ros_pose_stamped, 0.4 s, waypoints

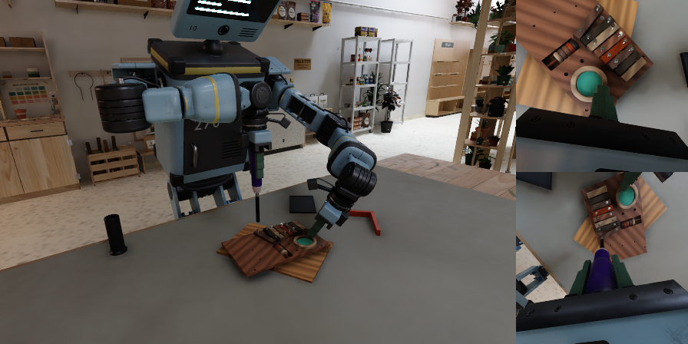R 375 -33 220, 0 0 -100, 98 -18 0, 34. L 490 75 44, -46 -27 -85, -50 86 0, 0. Base. Camera 1022 -445 472, -80 51 -31, 55 83 -3
right_pose: {position: {x: 0.3755, y: -0.0330, z: 0.2197}, orientation: {x: -0.768, y: -0.640, z: 0.000, w: 0.001}}
right_gripper: {position: 0.0340}
left_pose: {position: {x: 0.4904, y: 0.0753, z: 0.0443}, orientation: {x: 0.251, y: -0.928, z: 0.072, w: 0.266}}
left_gripper: {position: 0.0000}
base: {forward: 0.0000, left: 0.0000, turn_left: 0.000}

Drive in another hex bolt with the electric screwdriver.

right_pose: {position: {x: 0.3763, y: -0.0328, z: 0.2202}, orientation: {x: -0.768, y: -0.640, z: 0.000, w: 0.001}}
right_gripper: {position: 0.0202}
left_pose: {position: {x: 0.4887, y: 0.0762, z: 0.0363}, orientation: {x: 0.252, y: -0.928, z: 0.069, w: 0.265}}
left_gripper: {position: 0.0002}
base: {forward: -0.0001, left: -0.0001, turn_left: 0.000}
